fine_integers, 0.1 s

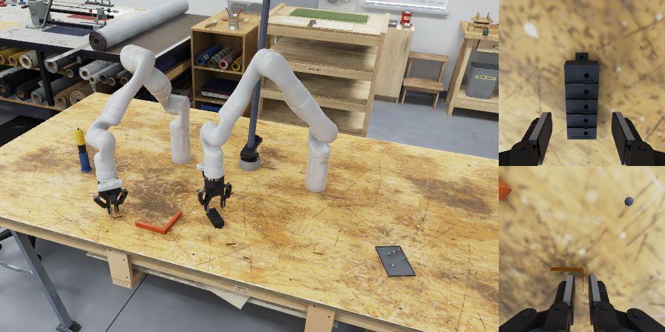R 562 -378 44, 0 0 -100, 70 -72 0, 13. L 440 -1 75, 0 0 -100, -71 71 0, 56. Camera 1671 512 1078, -81 -25 -53, -31 95 3
56223,-37830,4430,-29086,-11790,58,1274,43994,-53,7455,12055,-29008,-20,5624

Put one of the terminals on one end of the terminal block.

56313,-37787,4130,-29092,-11794,27,1274,43997,-51,7460,12073,-29017,-9,5624
